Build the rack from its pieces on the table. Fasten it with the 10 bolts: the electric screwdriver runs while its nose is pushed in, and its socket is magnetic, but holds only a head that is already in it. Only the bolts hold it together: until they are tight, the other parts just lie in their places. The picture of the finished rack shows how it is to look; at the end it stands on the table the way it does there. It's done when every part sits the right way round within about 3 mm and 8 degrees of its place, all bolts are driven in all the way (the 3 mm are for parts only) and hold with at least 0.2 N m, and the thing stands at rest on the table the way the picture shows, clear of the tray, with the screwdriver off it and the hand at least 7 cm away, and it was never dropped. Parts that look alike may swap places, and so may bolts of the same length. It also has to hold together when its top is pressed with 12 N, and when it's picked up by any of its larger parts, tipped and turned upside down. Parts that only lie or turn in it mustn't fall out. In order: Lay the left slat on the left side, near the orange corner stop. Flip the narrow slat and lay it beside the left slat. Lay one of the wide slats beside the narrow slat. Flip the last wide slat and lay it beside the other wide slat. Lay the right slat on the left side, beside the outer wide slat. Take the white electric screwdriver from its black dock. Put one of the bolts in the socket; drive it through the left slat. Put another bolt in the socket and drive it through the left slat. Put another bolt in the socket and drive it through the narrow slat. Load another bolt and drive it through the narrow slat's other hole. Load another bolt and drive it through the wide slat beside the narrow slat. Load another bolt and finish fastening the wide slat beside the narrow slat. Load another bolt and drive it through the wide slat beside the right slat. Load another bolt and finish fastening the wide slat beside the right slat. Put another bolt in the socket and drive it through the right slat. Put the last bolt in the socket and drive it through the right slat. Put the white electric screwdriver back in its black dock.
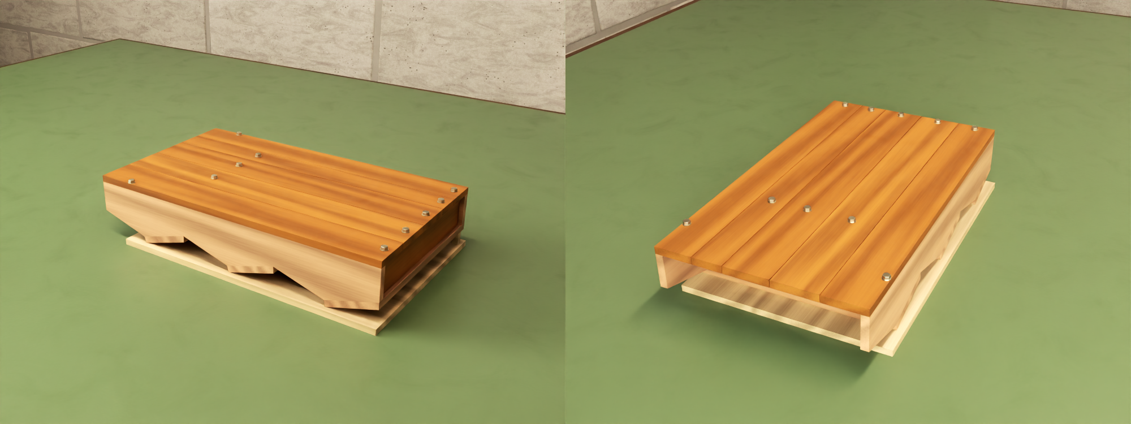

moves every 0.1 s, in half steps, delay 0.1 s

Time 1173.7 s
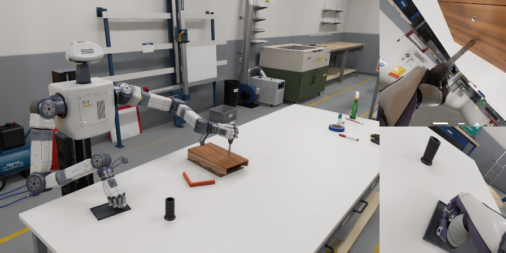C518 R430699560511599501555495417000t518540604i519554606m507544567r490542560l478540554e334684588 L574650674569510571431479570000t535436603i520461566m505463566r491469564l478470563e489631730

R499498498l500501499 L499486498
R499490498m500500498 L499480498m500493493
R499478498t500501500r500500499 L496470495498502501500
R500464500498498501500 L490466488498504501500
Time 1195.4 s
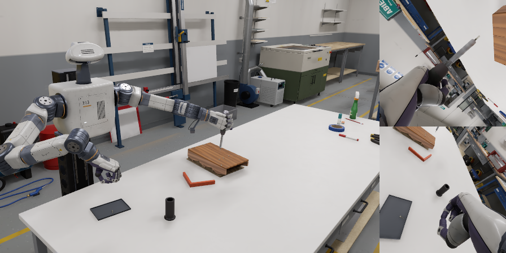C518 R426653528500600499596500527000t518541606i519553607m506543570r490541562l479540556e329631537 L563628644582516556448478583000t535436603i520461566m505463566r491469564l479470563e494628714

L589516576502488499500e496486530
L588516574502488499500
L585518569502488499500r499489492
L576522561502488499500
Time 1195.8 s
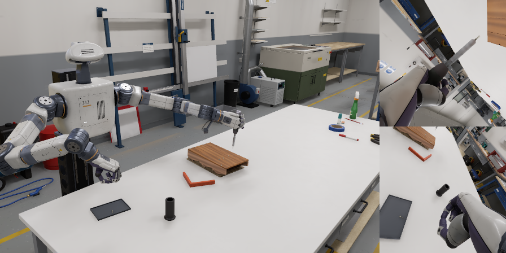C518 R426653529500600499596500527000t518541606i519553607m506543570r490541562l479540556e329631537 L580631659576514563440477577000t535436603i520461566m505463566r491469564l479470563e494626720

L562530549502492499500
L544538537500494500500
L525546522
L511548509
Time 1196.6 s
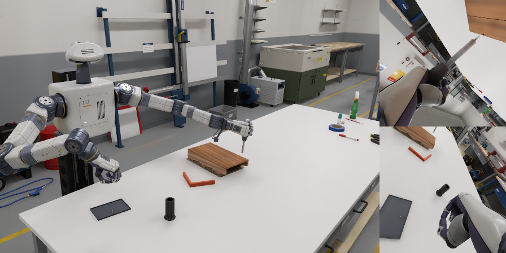C518 R427653528500600499596500527000t518541606i519553607m506543570r490541562l479540556e329631537 L593646669572512568435476572000t535436603i520461566m506463566r491468564l479470563e493630719

hold
L500502500i501494493
L500500500
hold
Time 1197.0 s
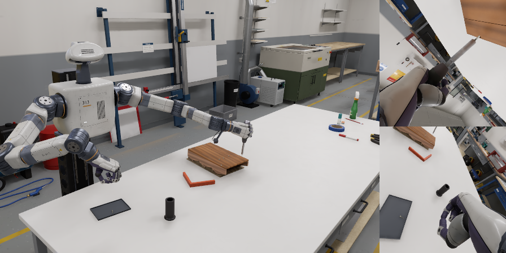C518 R426653529500600499596500527000t518541606i519553607m506543570r490541562l479540556e329631537 L592647669572512568435476572000t535436603i520461566m506463566r491468564l479470563e493631718

hold
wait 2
Li500494493
hold
hold
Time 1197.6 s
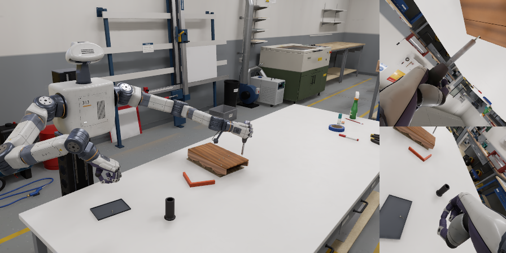C518 R427653529500600499596500527000t518541606i519553607m506543570r490541562l479540556e329631537 L592647669572512568435476572000t535436603i521461566m506463566r491468564l479470563e493631718

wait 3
Li500494492
hold
Lm499492495r499490491
L500498500
L506498500
L511500503
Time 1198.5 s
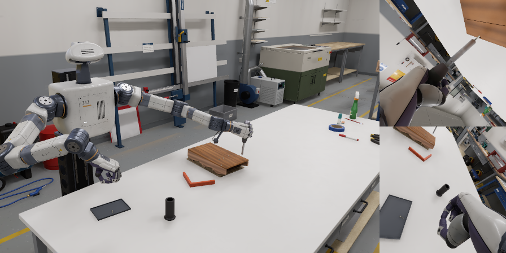C518 R426653529500600499596500527000t518541606i519553607m506543570r490541562l479540556e329631537 L593647669572512568435476572000t535436603i520461566m505463566r491469564l479470563e493631718

L511502503
L507504502
L502504501
L500504500
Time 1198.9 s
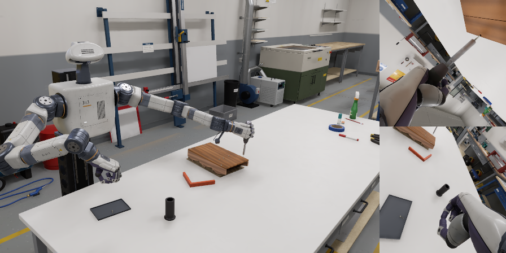C518 R427653529500600499596500527000t518541606i519553607m506543570r490541562l479540556e329631537 L595648670572512568435476572000t535436603i520461566m505463566r491469564l479470563e493631717

L501504502m500492494
L502502501
hold
hold
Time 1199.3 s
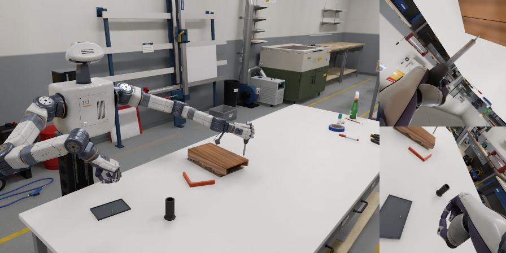C518 R426653528500600499596500527000t518541606i519553607m506543570r490541562l479540556e329631537 L595649670572512568435476572000t535436603i520461566m505463566r491469564l479470563e493631717

L496498501
L494500502r498490492
L494500500
L497500497
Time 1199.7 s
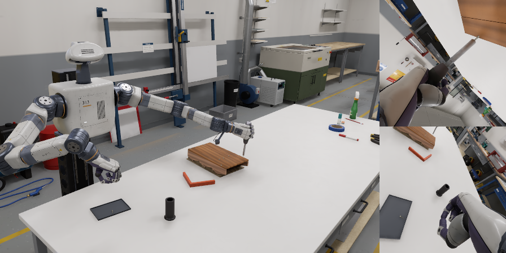C518 R426653528500600499596500527000t518541606i519553607m506543570r490541562l479540556e329631537 L594649670572512568435477572000t535436603i520461566m505463566r491469564l479470563e493631718

L498498494
L503498495
L503498497
L506498500
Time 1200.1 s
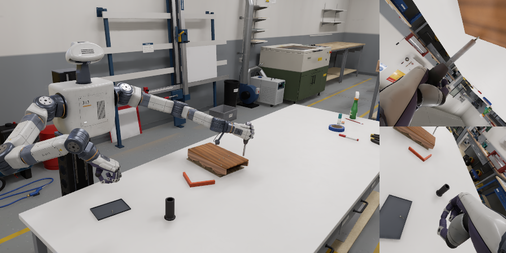C518 R427653529500600499596500527000t518541606i519553607m506543570r490541562l479540556e329631537 L595649670572512568435476572000t535436603i520461566m505463566r491469564l479470563e493631717

L503498503
L501498504
L497498505498500499500
L497498503r499490492
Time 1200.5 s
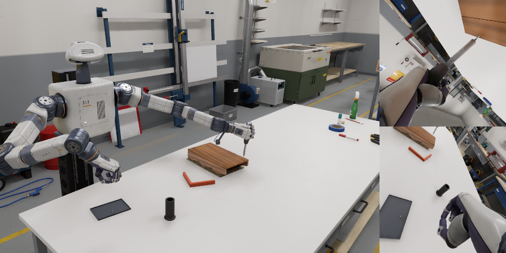C518 R426653528500600499596500527000t518541606i519553607m506543570r490541562l479540556e329631537 L595649670572512568435476572000t535436603i520461566m505463566r491469564l479470563e493631717

L498498501
L499500498
hold
hold
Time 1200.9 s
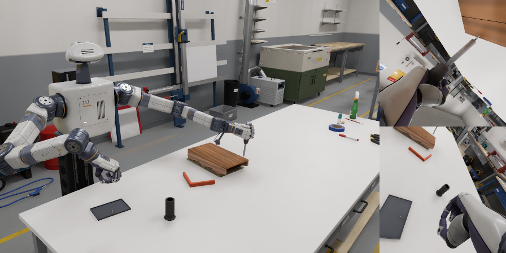C518 R426653529500600499596500527000t518541606i519553607m506543570r490541562l479540556e329631537 L595649670572512568435477573000t535436603i520461566m505463566r491468564l479470563e493631717

hold
hold
hold
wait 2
Ll498489485
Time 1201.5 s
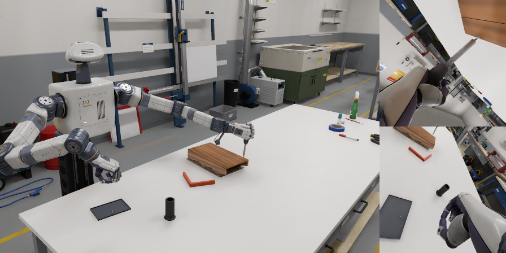C518 R426653529500600499596500527000t518541606i519553607m506543570r490541562l479540556e329631537 L595649670572512568435477573000t535436603i520461566m505463566r491468564l478470563e493631717

hold
Ll499489485
hold
hold
hold
hold
hold
hold
hold
hold
hold
Ll500489485
hold
hold
Ll499489485
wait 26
L498502501
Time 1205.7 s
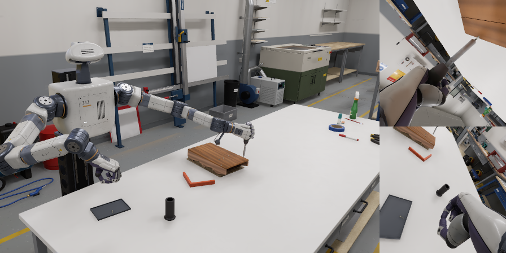C518 R426653529500600499596500527000t518541606i519553607m506543570r490541562l479540556e329631537 L595649670572512568435477573000t535436603i520461566m505463566r491468564l479470563e493631717

L498504501
L500506500e502494501
L500504500
L501504502
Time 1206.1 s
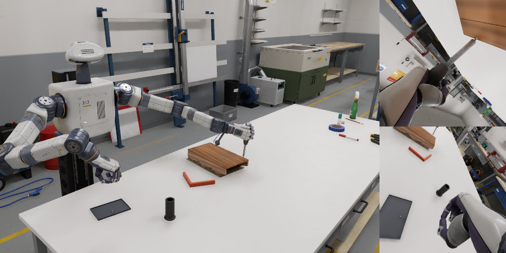C518 R426653529500600499596500527000t518541606i519553607m506543570r490541562l479540556e329631537 L595650670572512568435477573000t535436603i520461566m505463566r491468564l479470563e493631717

hold
Lr498490491
hold
hold
hold
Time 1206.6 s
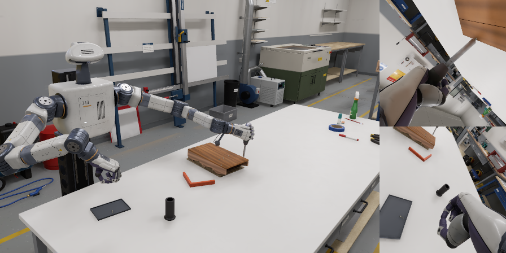C518 R426653528500600499596500527000t518541606i519553607m506543570r490541562l479540556e329631537 L595651670572512568435477573000t535436603i520461566m505463566r491469564l479470563e493631718

hold
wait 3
Lr499490492
hold
hold
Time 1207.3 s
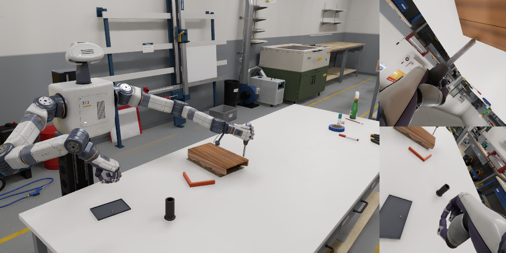C518 R426653529500600499596500527000t518541606i519553607m506543570r490541562l479540556e329631537 L595651670572512568435477573000t535436603i520461566m505463566r491469564l479470563e493631718

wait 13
L498500501
L497500503i501494493
L496502501
L497502497
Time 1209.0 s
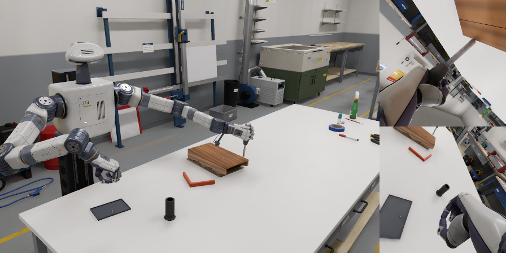C518 R426653528500600499596500527000t518541606i519553607m506543570r490541562l479540556e329631537 L595651670572512568435477573000t535436603i520461566m505463566r491469564l479470563e493631718

L501502496l498489485
L503502497
R500500500 L504502499i500494492
L502500501l500489485
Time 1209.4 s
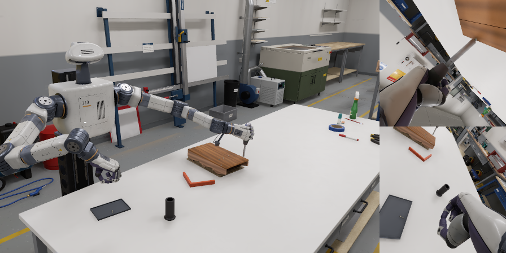C518 R426653529500600499596500527000t518541606i519553607m506543570r490541562l479540556e329631537 L595651670572512568435477573000t535436603i521461566m505463566r491469564l478470563e493631717

L501500502l499489485
L498502501
Ll499489485
hold
hold
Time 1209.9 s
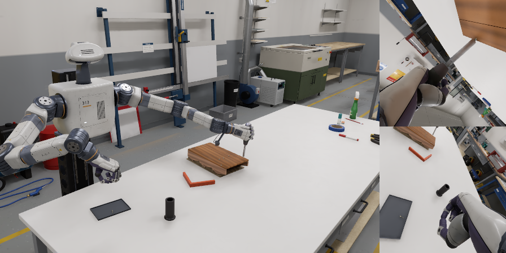C518 R426653529500600499596500527000t518541606i519553607m506543570r490541562l479540556e329631537 L595651670572512568435477573000t535436603i520461566m505463566r491469564l478470563e493631718

hold
hold
hold
hold
hold
Ll500489485
hold
Lr498490492
Ll499489485
Lm499492495
hold
hold
hold
hold
hold
Lm500492494
hold
hold
Li500494492
Lr499490492
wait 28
Lr499490491
hold
hold
hold
hold
hold
hold
hold
hold
hold
hold
Lr498490492
hold
hold
hold
hold
hold
hold
hold
Lm500492494
hold
Lr499490492
hold
hold
hold
hold
hold
hold
hold
hold
hold
hold
hold
hold
hold
hold
hold
hold
hold
L500500500
L502502499m499492494
L502504499
L500508500502500499500
L500512500
L502514499503500497500
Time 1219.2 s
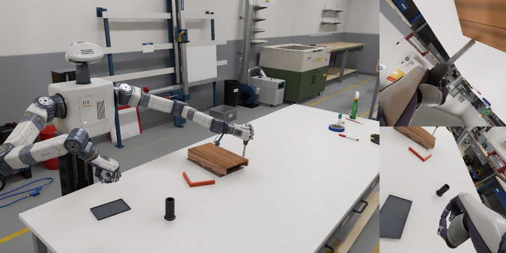C518 R426653529500600499596500527000t518541606i519553607m506543570r490541562l479540556e329631537 L595651670572512568435477573000t535436603i520461566m505463566r491468564l478470563e493631718

hold
L502510499
L502510501
hold
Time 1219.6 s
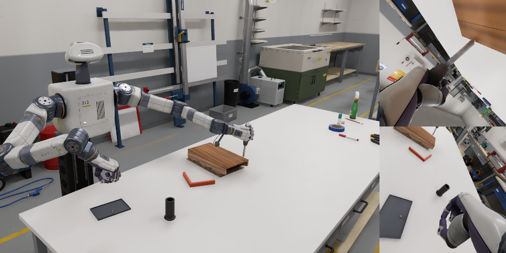C518 R426652529500600499596500527000t518541606i519553607m506543570r490541562l479540556e329631537 L595652670572512568435478573000t535436603i520461565m505463566r491468564l478470563e493632717

L502510501
Lm500492494
hold
L502510499
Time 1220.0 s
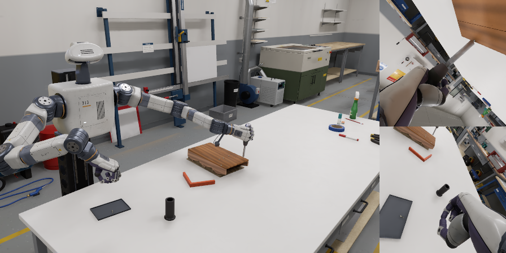C518 R426653529500600499596500527000t518541606i519553607m506543570r490541562l479540556e329631537 L595652670572512568435478573000t535436603i520461565m505463566r491469564l478470563e493632717

hold
L502510501
L502510501
hold
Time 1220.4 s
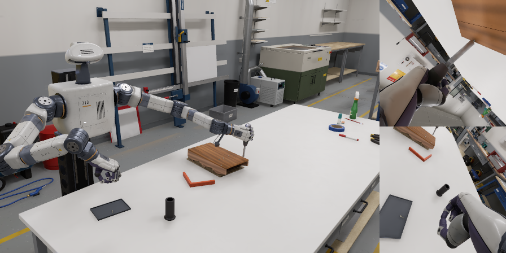C518 R426653529500600499596500527000t518541606i519553607m506543570r490541562l479540556e329631537 L595652670572512568435478573000t535436603i520461565m505463566r491469564l478470563e493632717

hold
Lm500492495
L502510499i500494493
hold
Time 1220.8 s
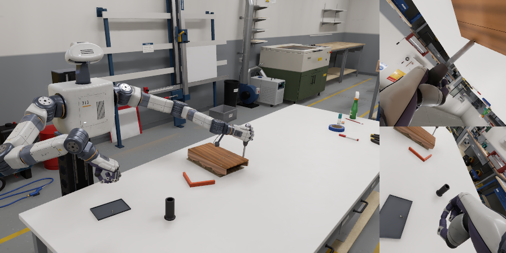C518 R426653529500600499596500527000t518541606i519553607m506543570r490541562l479540556e329631537 L595652670572512568435478573000t535436603i520461566m506463566r491469564l478470563e493632717

hold
L502510501
Li501494493
hold
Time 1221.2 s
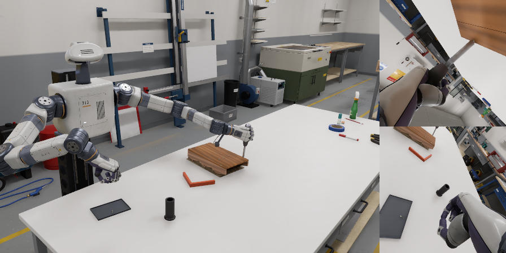C518 R426652529500600499596500527000t518541606i519553607m506543570r490541562l479540556e329631537 L594652670572512568435478573000t535436603i520461566m506462566r491468564l478470563e493632717

L502510499
hold
hold
hold
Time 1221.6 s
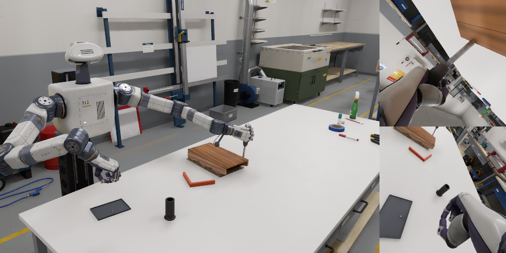C518 R426652529500600499596500527000t518541606i519553607m506543570r490541562l479540556e329631537 L594652670572512568435478573000t535436603i521461566m506462566r491468564l478470563e493632717

L502510501
hold
Li500494493
Lm499492494
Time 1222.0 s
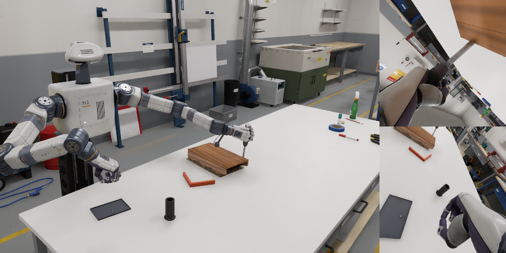C518 R426652529500600499596500527000t518541606i519553607m506543570r490541562l479540556e329631537 L594653670572512568435478573000t535436603i521461566m506462566r491468564l478470563e493632717

L502510499
hold
hold
L504510499
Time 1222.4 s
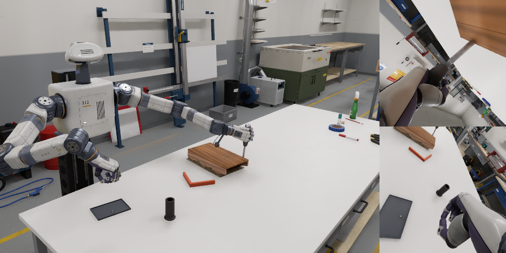C518 R426652529500600499596500527000t518541606i519553607m506543570r490541562l479540556e329631537 L594653670572512568435478573000t535436603i520461566m505463566r491468564l478470563e493632717

Lm500492494
hold
hold
L502510501
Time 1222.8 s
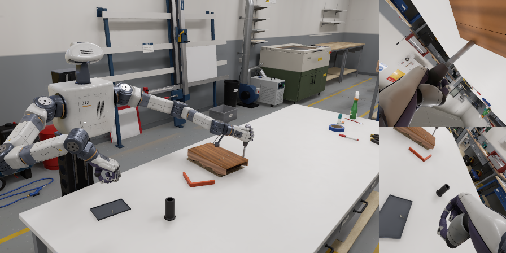C518 R426652529500600499596500527000t518541606i519553607m506543570r490541562l479540556e329631537 L595653670572512568435477573000t535436603i520461566m505463566r491469564l478470563e493632717

hold
hold
hold
hold
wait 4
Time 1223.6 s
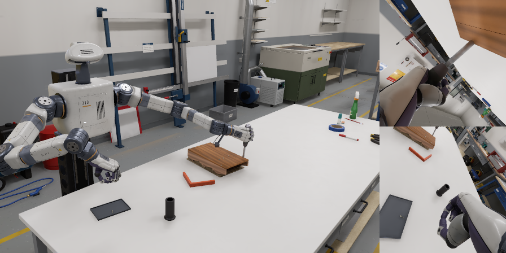C518 R426652529500600499596500527000t518541606i519553607m506543570r490541562l479540556e329631537 L595653670572512568435478573000t535436603i520461566m505463566r491468564l478470563e493632717

L502508499
L501504502502494499500
L497500503502490499500
L499496502502490499500r499490491
L498492501
L500492500
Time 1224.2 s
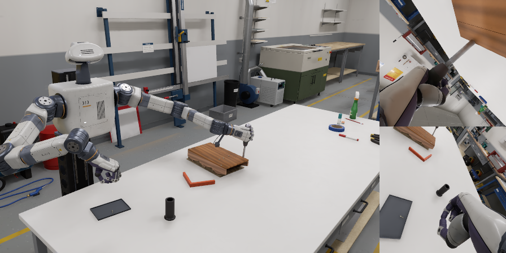C518 R426653529500600499596500527000t518541606i519553607m506543570r490541562l479540556e329631537 L594652671569513571432477570000t535436603i520461566m505462566r491468564l478470563e493632716

L500490500
L500488500
hold
L500490500
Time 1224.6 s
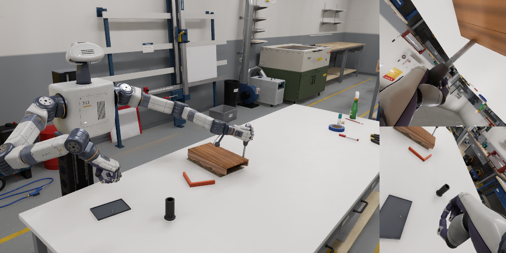C518 R427653529500600499596500527000t518541606i519553607m506543570r490541562l479540556e329631537 L594652671568512572432476569000t535436603i520461566m505462566r491468564l478470563e493632716

hold
hold
hold
hold
hold
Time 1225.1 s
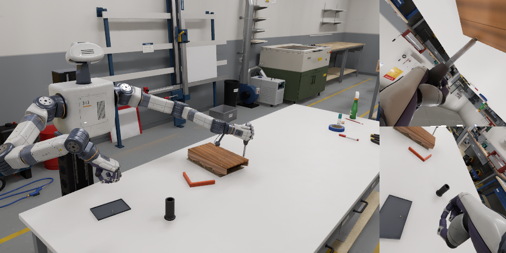C518 R426653529500600499596500527000t518541606i519553607m506543570r490541562l479540556e329631537 L594651671568511572431477569000t535436603i520460566m505462566r491468564l478470563e493632715

Li500494492
hold
Lr498490491
hold
hold
hold
hold
hold
hold
hold
Lr499490492
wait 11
Lr498490491
hold
hold
hold
hold
hold
hold
hold
Lr499490491
hold
hold
hold
hold
hold
hold
hold
hold
hold
hold
Li500494491
hold
Lr499490492
hold
hold
hold
hold
hold
hold
hold
Li501494492
hold
hold
hold
Li500494492
Lr498490491
hold
hold
hold
hold
hold
Ll500489484
hold
hold
hold
hold
hold
hold
hold
Lm499492494l499489485
hold
hold
R494500502502494499500t500499500i500501500m500500501r500500501l500500501 L498494501
R486500502502484499500t500496500i500503500m500500502r500500502l500500502 L498488499
R476502505502470499500t500495501i499505501m500499503r500499503l500499503 L494476495
